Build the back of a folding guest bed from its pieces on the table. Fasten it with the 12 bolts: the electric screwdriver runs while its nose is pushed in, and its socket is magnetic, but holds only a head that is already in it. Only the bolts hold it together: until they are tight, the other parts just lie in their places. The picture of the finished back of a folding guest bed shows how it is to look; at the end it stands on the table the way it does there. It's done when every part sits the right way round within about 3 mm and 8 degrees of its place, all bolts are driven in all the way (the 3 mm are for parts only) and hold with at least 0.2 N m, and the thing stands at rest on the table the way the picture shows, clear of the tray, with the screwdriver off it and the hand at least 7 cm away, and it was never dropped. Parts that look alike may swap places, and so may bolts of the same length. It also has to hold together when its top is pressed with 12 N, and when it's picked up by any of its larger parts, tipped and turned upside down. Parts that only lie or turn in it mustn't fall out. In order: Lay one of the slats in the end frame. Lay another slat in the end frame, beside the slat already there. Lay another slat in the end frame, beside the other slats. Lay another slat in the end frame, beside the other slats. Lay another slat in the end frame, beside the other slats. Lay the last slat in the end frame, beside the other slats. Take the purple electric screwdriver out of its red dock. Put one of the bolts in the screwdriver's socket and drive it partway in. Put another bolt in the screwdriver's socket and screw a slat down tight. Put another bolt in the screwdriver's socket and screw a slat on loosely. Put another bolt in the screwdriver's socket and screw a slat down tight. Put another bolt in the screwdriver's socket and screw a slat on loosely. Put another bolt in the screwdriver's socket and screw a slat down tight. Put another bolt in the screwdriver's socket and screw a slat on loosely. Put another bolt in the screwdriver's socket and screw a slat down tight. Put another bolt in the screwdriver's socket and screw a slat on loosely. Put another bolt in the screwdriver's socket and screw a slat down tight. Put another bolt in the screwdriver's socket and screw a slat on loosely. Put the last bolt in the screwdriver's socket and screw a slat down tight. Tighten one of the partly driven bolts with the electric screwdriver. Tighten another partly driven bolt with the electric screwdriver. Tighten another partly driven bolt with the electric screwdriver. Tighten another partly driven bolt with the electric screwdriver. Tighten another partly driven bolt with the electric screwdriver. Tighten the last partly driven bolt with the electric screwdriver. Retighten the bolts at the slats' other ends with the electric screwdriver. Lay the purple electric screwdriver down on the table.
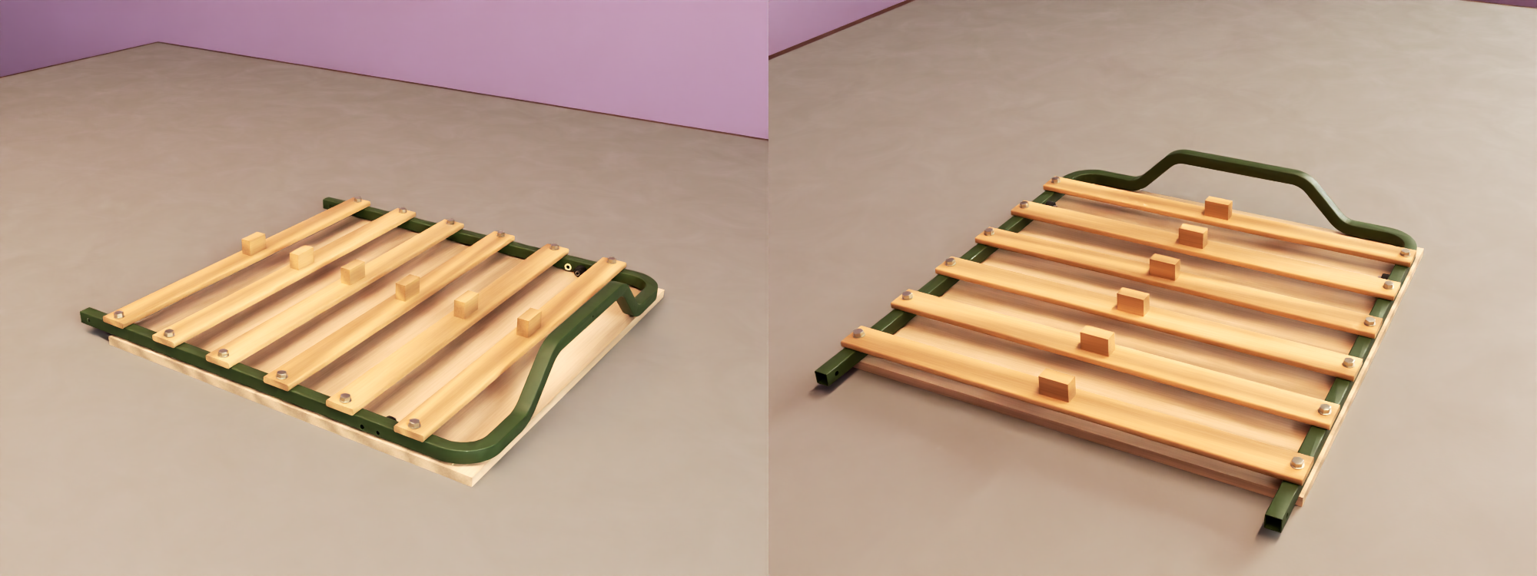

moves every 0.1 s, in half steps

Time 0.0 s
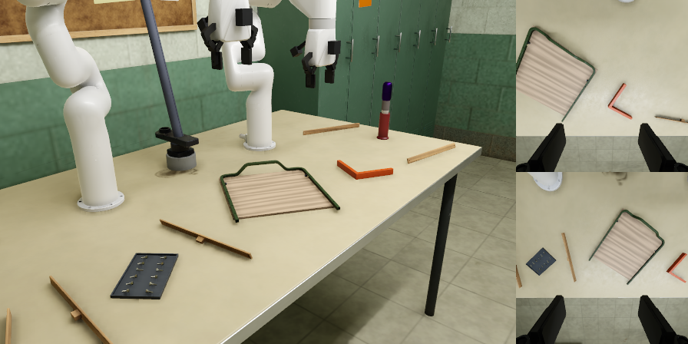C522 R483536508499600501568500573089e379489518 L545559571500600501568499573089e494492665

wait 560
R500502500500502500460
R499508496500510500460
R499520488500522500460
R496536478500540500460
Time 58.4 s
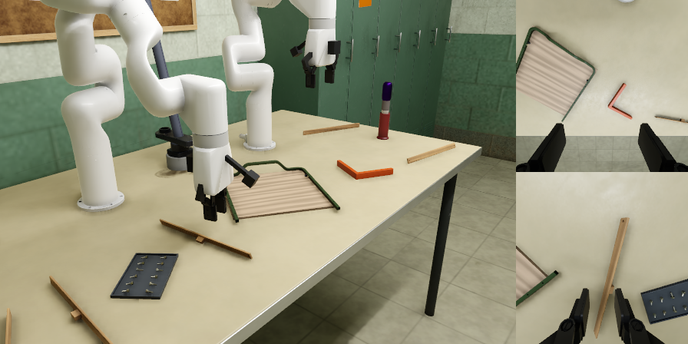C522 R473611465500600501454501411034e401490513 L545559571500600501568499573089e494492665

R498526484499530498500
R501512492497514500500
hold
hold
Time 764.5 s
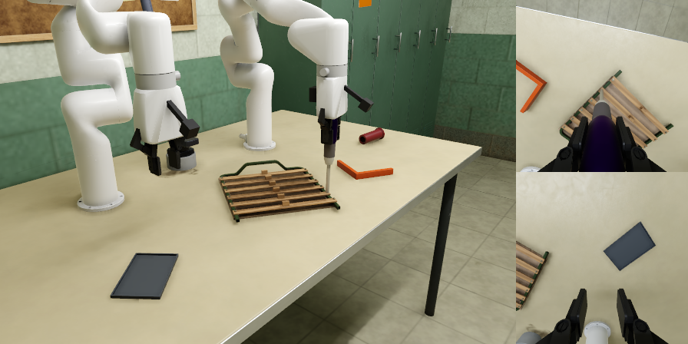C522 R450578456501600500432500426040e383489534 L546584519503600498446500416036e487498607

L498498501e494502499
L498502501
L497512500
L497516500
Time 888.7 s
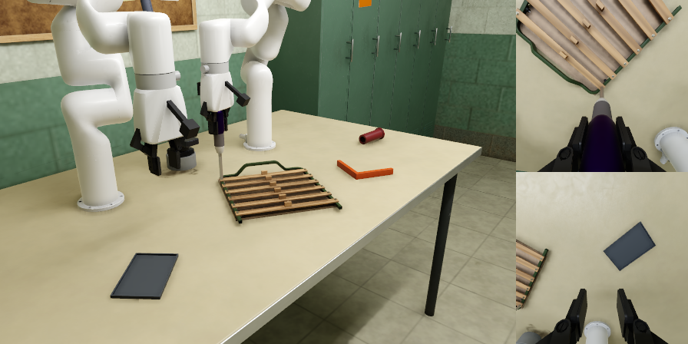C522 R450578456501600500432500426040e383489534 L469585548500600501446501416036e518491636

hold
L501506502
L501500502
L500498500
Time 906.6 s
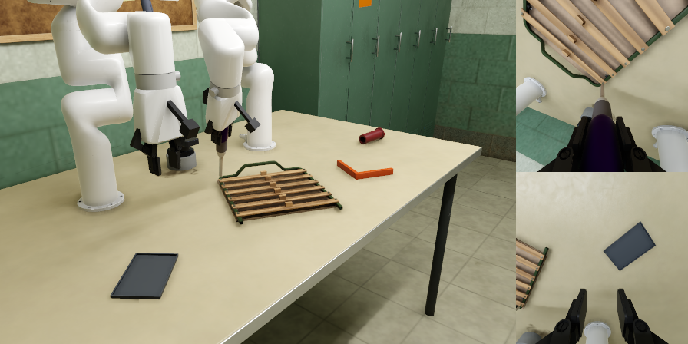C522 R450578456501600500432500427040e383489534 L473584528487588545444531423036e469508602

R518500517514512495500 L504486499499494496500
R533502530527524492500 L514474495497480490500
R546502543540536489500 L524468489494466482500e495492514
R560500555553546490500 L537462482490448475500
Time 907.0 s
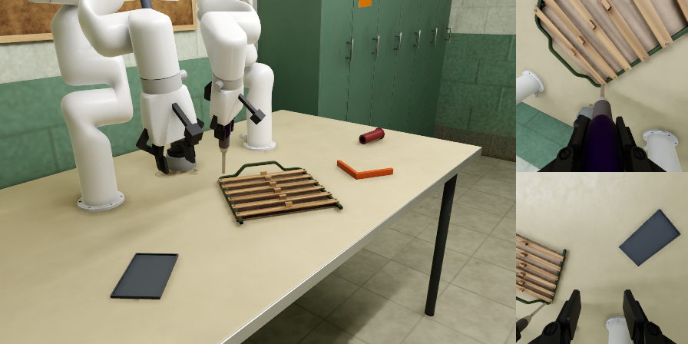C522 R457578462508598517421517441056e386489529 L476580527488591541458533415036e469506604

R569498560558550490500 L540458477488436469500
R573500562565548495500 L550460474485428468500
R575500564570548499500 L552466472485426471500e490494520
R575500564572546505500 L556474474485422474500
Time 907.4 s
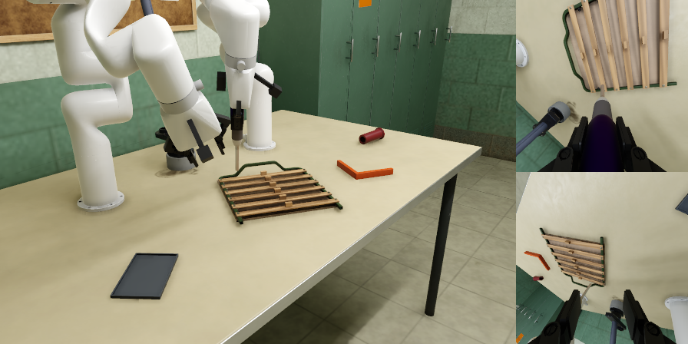C522 R472577474524582552408537485056e392489516 L486572522492596526513526404036e468504608

R575498561572540508500 L553478474483424478500
R577498564577536514500 L559486472482420481500
R575494561576532517500 L559492472483420485500e477512503
R571496559573526516500 L556500474483426488500
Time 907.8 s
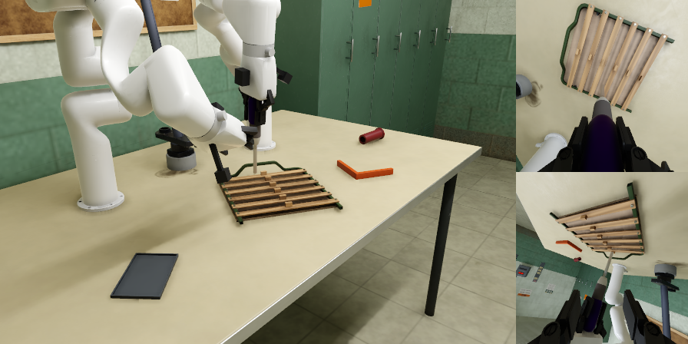C522 R488576486536549579407525527056e401493502 L498569516495599509566510426036e465505610

R564498554568520516500 L550502476483434491500
R549498543553512512500 L542504483486448495500
R532498525535508509500 L527504486490466497500
R519498511519504505500 L515502493494482499500
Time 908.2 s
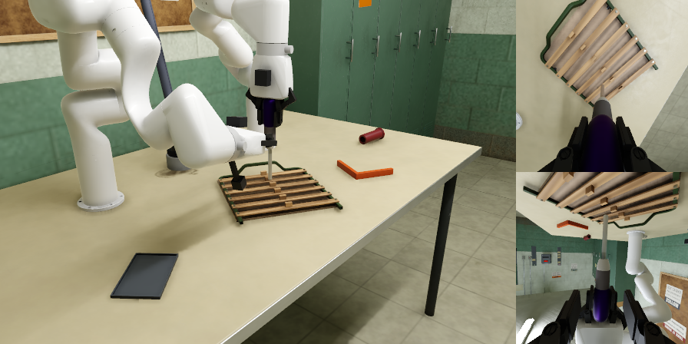C522 R499576494541521589409503542056e408498492 L506570512498600498590501456036e462507610

hold
R501500502
hold
hold
hold
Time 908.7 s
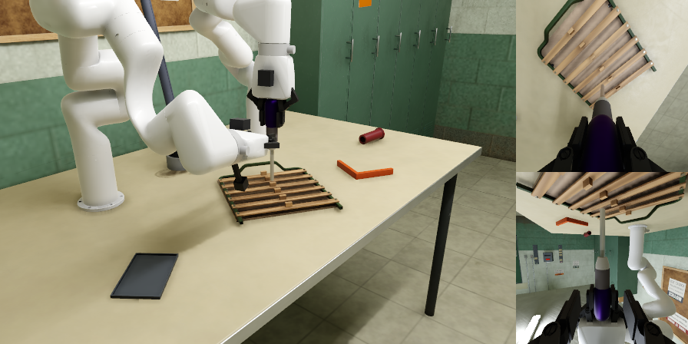C522 R500576495541518589409500542056e409499490 L507570512498600497591501458036e461507610

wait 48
R501500502
R503500508
R505502516
R510504525
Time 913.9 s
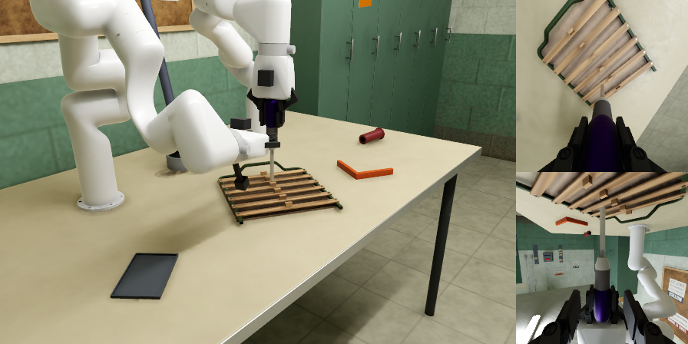C522 R501576496541518589409500542056e409499491 L507570512497600497591501458036e461507610

R513506533
R516506541
R517506542
R516506541
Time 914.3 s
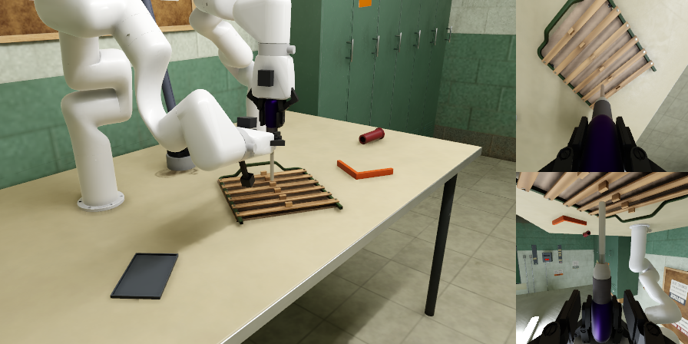C522 R504578504541518589409500542056e410498493 L507570512497600497591501458036e461507610

R515504536
R513504530
R510506525
R508504519
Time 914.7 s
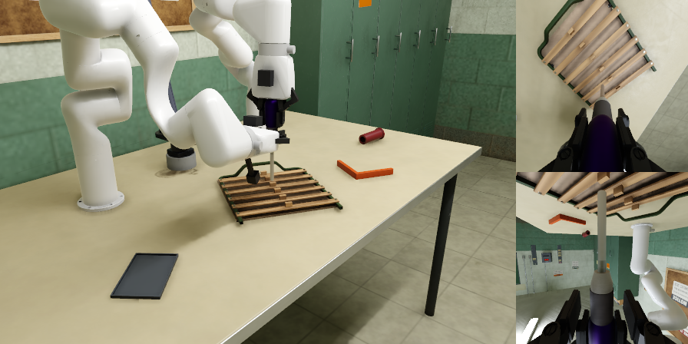C522 R507579511541518589409500542056e411498495 L507570512498600497591501458036e461507610

R505502509
hold
hold
R500500500500500500460
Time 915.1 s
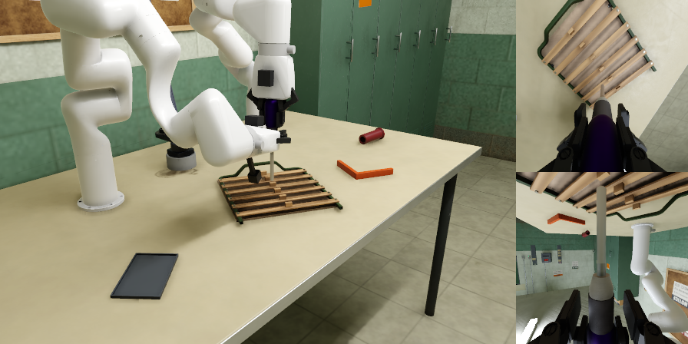C522 R507579512541518589409500542056e411498495 L507570512497600497591501458036e461507610

R500500500500500500460
R500500500500500500460
R499500498500500500460
R499500498500500500460
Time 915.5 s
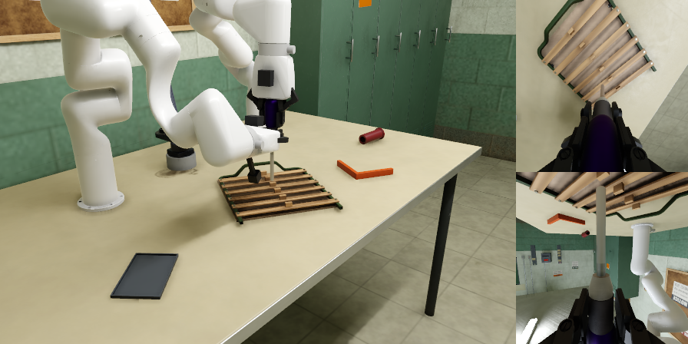C522 R507579512541518589409500542031e411498495 L507570512497600497591501458036e461507610

R500500500500500500465
hold
hold
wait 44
L502500499499500498526
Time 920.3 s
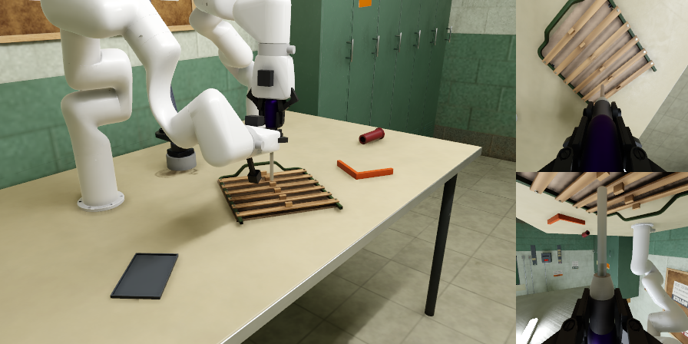C522 R507579512541518589409500542030e411498495 L507570512497600497591501458036e461507610

hold
hold
hold
R502498499
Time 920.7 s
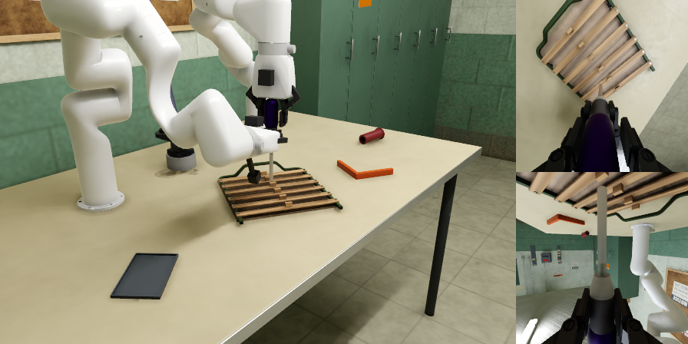C522 R507579512541518589409500542030e411498495 L507570512498600496591500458052e461507610

hold
hold
hold
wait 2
L500498500
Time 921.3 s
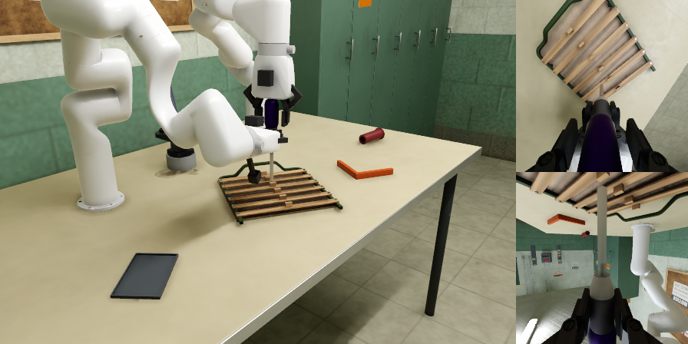C522 R507579512541518589409500542030e411498495 L507570512498600496591500458062e461507610

L499494498
L499482498
L500466500
L500446500
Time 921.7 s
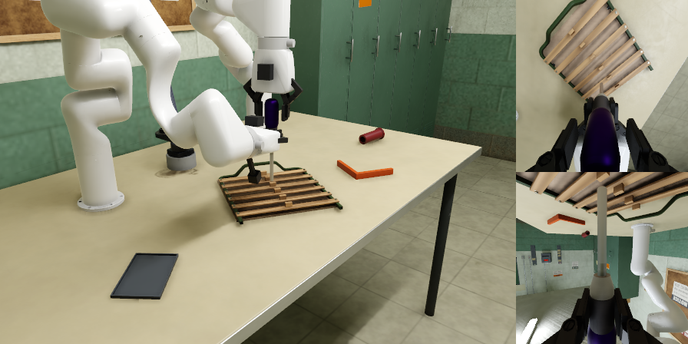C522 R507579512541518589409500542030e411498495 L507565512498600496591500458062e462506610

L499428498
L504424502
L511426507
L518436519
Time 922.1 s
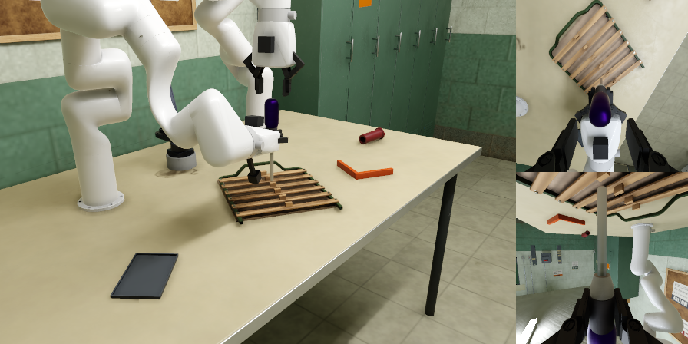C522 R507579512541518589409500542030e411498495 L507552512498600496591500458062e466504611

L527452532e511488511
L537472545
L549486556
L555490558
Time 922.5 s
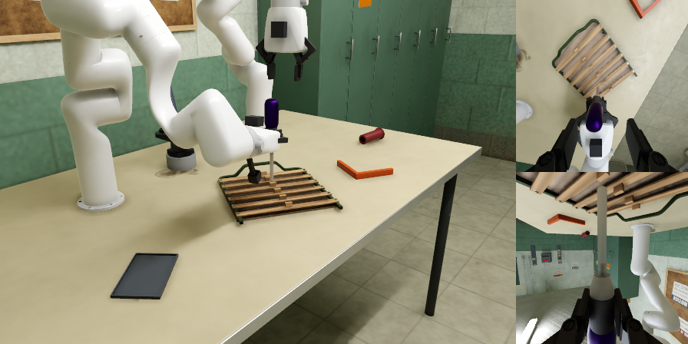C522 R507579512541518589409500542030e411498495 L515544521498600496591500458062e467501615

L554494560
L541496547
L531498534
L518498519
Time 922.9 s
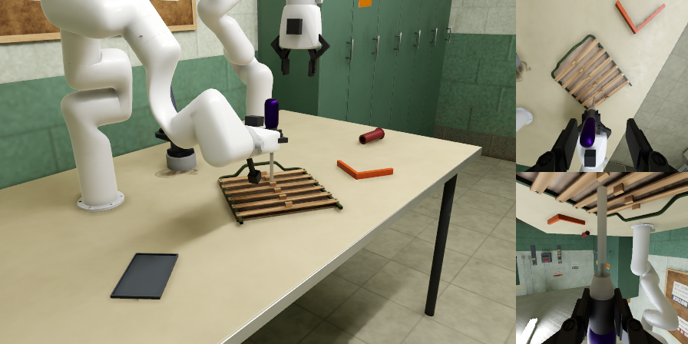C522 R507579512541518589409500542030e411498495 L525543531498600496591500458062e468499620

hold
hold
hold
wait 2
L503502500
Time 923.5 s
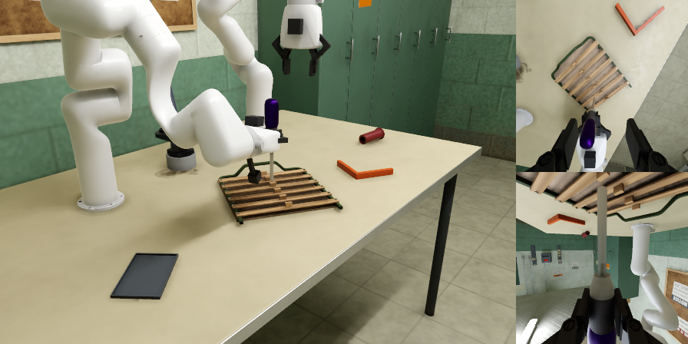C522 R507579512541518589409500542030e411498495 L526543532498600496591500458062e467499620

L514508505504498499500
L534520514508492497500
L559534527512488496500e517498487
L582548540515486493500e528494484
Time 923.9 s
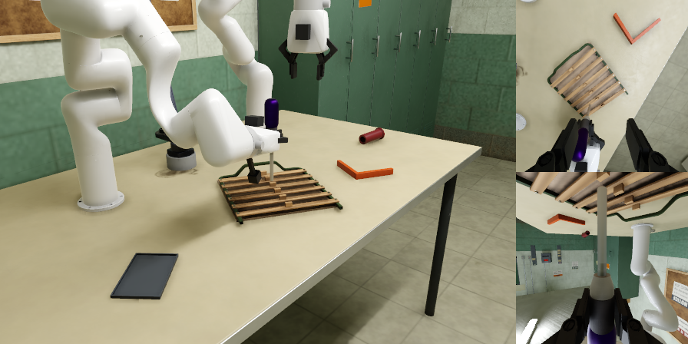C522 R507579512541518589409500542030e411498495 L532547534500600501593500463062e469499618

L607562559521482491500e537494479
L619572575527480489500e543496474
L633580599531478488500e552496472
L634580617533480487500e557494476
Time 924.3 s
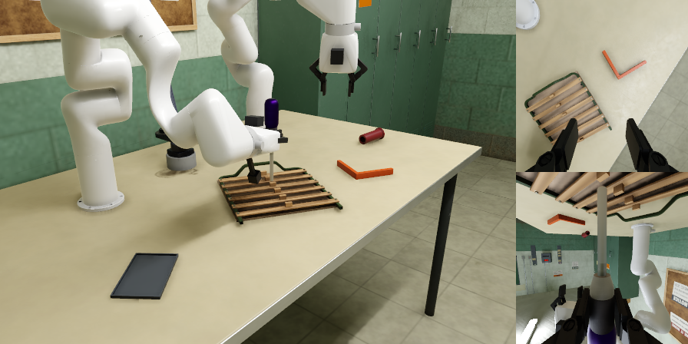C522 R507579512541518589409500542030e411498495 L557561550505598520597500476062e479498612

L635584638537484489500e565494483
L628582652537488489500e570492489
L617580660538492491500e573492499
L606578669537498492500e577490511
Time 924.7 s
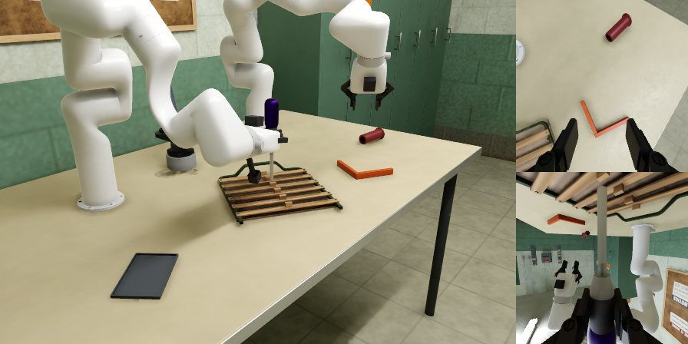C522 R507579512541518589409500542030e411498495 L584579580508588547599499486062e494496609

L590570665532506493500e572488525
L575564655528512494500e567488537
L564560645525518496500e562488548
L553554631518522497500e554486557
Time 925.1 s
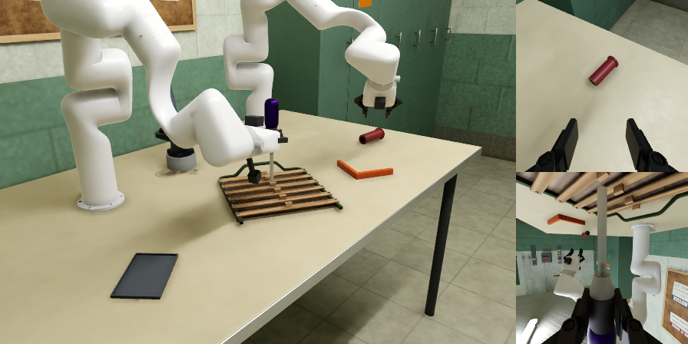C522 R507579512541518589409500542030e411498495 L601593613514576564598500480062e509495614

L540548613512526496500e540486565
L530540594508530497500e527486568
L520534575505534496500e514486567
L514526557502534496500e503488563
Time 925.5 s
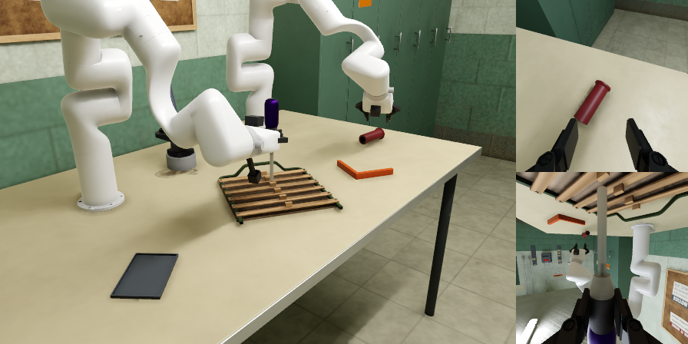C522 R507579512541518589409500542030e411498495 L608601632525571566593501463062e516492627

L506522546499534496500
L500516536498534497500
L492514526498534497500
L488510520498532497500
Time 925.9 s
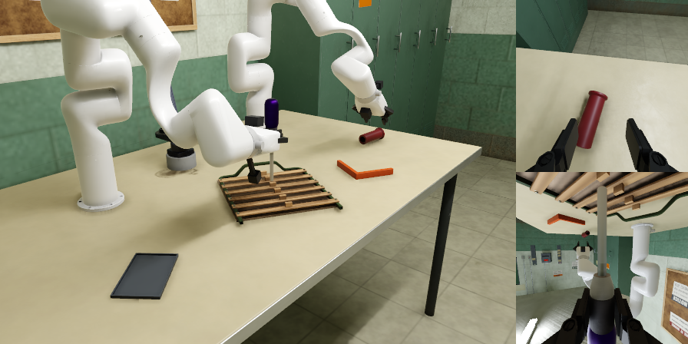C522 R507579512541518589409500542030e411498495 L609605642544570556579498439062e513490636

L483508518499528498500
L482506509502526499500e475496520
L480506510502520499500
L479506506501520502500
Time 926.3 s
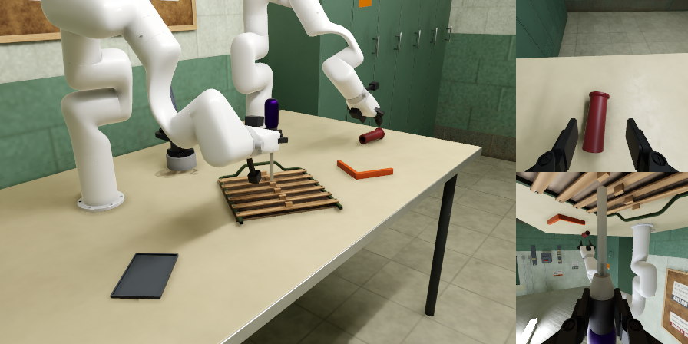C522 R507579512541518589409500542030e411498495 L605607644554570547567498426062e508489641

L480508510501516502500
L486504505501512502500e488498497
L491504505
L496502501500502500500
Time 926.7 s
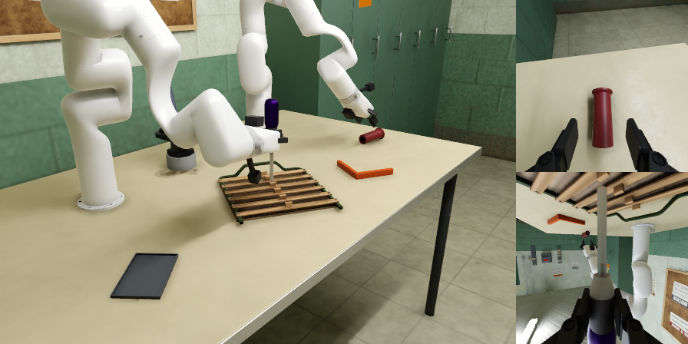C522 R507579512541518589409500542030e411498495 L602608645558570543560499420062e505489642

hold
hold
hold
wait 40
L503504500
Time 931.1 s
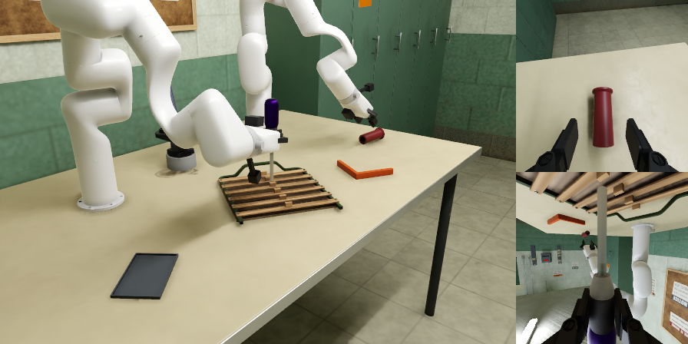C522 R507579512541518589409500542030e411498495 L602608646558570543560499420062e505489642

L504512502
L508526507
L512540509
L514548512500498500500
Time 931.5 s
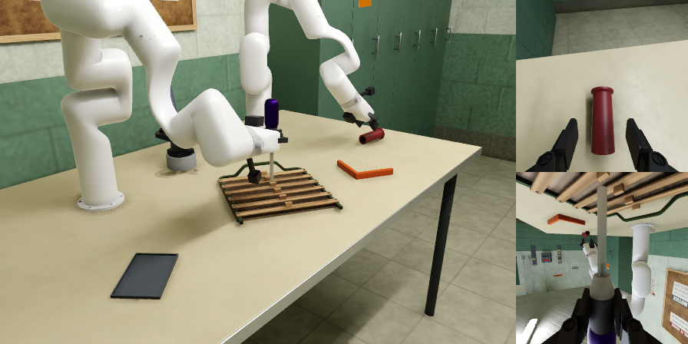C522 R507579512541518589409500542030e411498495 L603612646558570543560499420062e512490641

L516546511
L516542511
L515534509
L512522509
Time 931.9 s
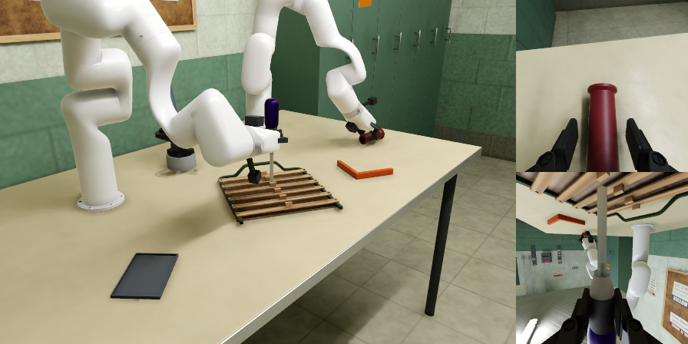C522 R507579512541518589409500542030e411498495 L607622649557570543561499420062e524493639

L508516507
hold
hold
L500500500500500500460
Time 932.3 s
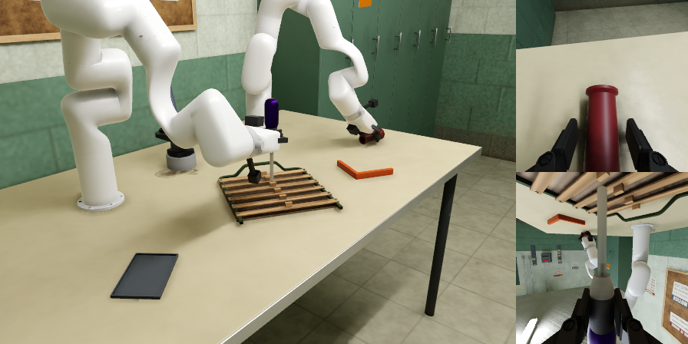C522 R507579512541518589409500542030e411498495 L608624650557570543561499421062e526494639

L500500500500500500460
L500500500500500500460
L500500500500500500460
L500500500500500500460
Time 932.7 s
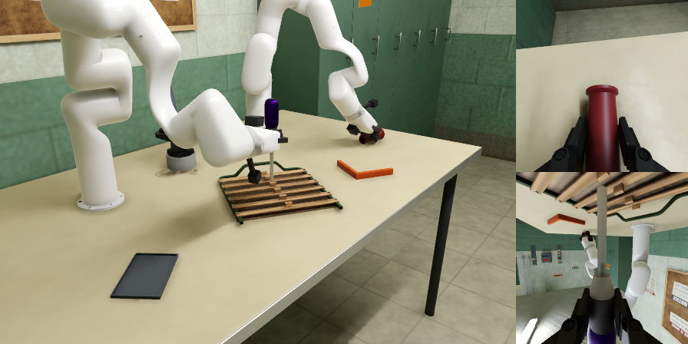C522 R507579512541518589409500542030e411498495 L608624650557570543561499420040e527494639

L500500500500500500460
hold
hold
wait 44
L500498500
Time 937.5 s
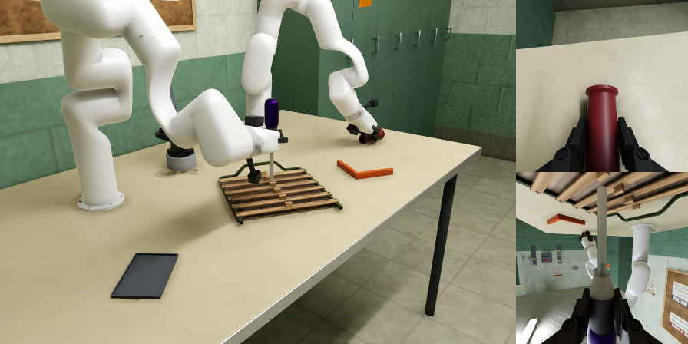C522 R507579512541518589409500542030e411498495 L608624650557570543561499421040e527494639

L500490500
L498478501
L498458501
L496440498502500499500
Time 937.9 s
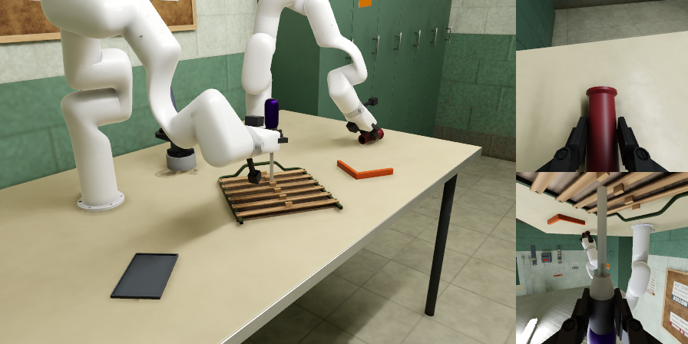C522 R507579512541518589409500542030e411498495 L607622650556571542560500420040e524493640

L497430492500500503500
L492424481496502511500
L476452473490502526500
L456472473484502535500
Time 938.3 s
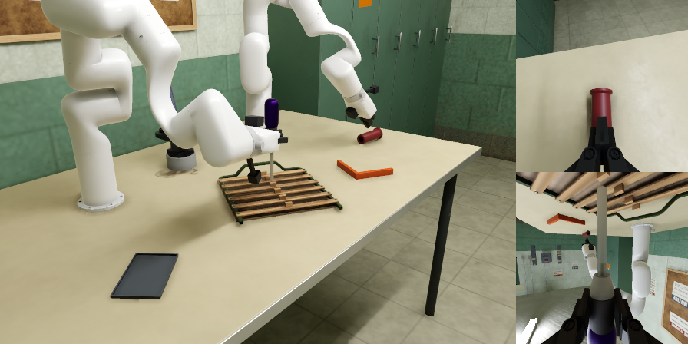C522 R507579512541518589409500542030e411498495 L603610646547579540560505420000e509489642

R500500500 L519508505503500488500
hold
hold
hold
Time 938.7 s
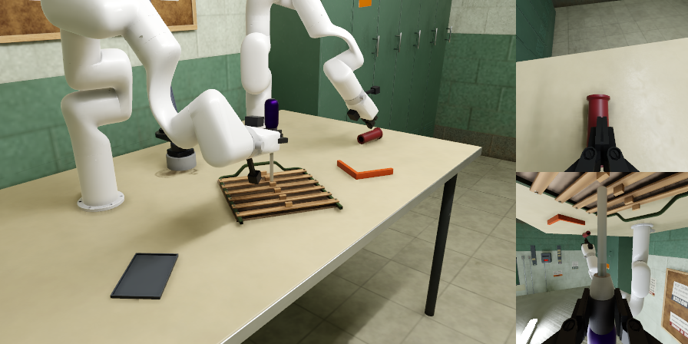C522 R507580512541518589409500542030e411498495 L607611648554573542560501420000e512490641

hold
L497502500
hold
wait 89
R495500496498500501500 L500496500500502503540
